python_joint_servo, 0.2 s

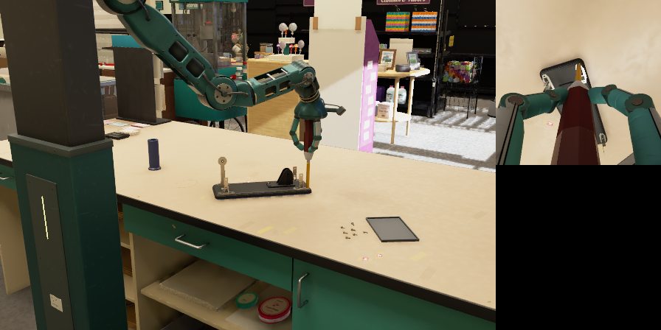R joints 26 37 67 19 -70 155, 593 -211 155, -1 5 -100, -100 2 1, 24, tips 0 -21 151, 18 11 151, -16 9 151. Torso joints 728. Base. Camera -717 -969 543, 76 58 -28, 60 -80 -1
arm.servo_j([0.460, 0.654, 1.175, 0.325, -1.222, 2.705])
arm.gripper.move(0.024)
arm.move_thumb(0.000, -0.021, 0.151)
arm.move_index(0.018, 0.011, 0.151)
arm.move_middle(-0.016, 0.009, 0.151)
torso.move(0.728)
base.move(0.000, 0.000, 0.000)

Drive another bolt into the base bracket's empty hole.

arm.servo_j([0.464, 0.656, 1.238, 0.319, -1.290, 2.724])
arm.gripper.move(0.009)
arm.move_thumb(-0.001, 0.005, 0.136)
arm.move_index(0.000, -0.013, 0.136)
arm.move_middle(0.001, -0.012, 0.137)
